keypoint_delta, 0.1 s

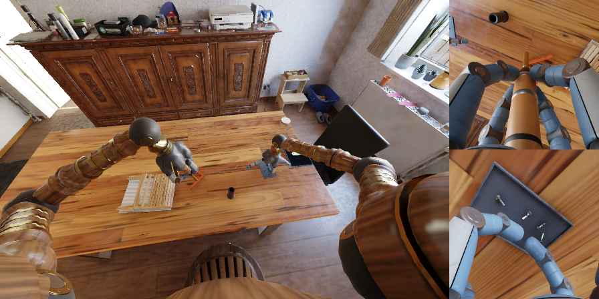R 306 955 582, -1 100 1, 11 1 -99, 9, tips 0 -15 163, 146 0 158, 0 14 163, -146 0 158. L -161 598 351, 23 96 12, -32 19 -93, 23, tips 0 25 178, 22 -1 179, 0 -18 179, -21 -1 178. Base. Camera 990, 0 79 61, 100 0 0

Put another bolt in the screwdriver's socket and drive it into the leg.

R500502501500500505501500496t500500500i500500500m500500500r500500500 L500499500505498514495503486t499480489i465500476m500529481r530497480 B500500500
